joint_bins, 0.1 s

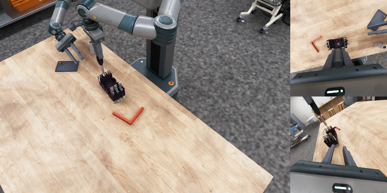R joints 50 37 -67 88 -61 46 -36, 621 -25 127, 3 90 -42, 81 -27 -53, 36. L joints 93 39 -84 104 94 -99 -122, 595 201 309, -1 3 -100, -13 -99 -3, 29. Torso joints 749. Base. Camera 1005 968 1083, -41 -42 -81, -72 70 0

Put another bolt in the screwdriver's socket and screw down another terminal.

139 129 117 128 119 131 160 71 126 136 128 130 125 128 117 0 129 128 128 128
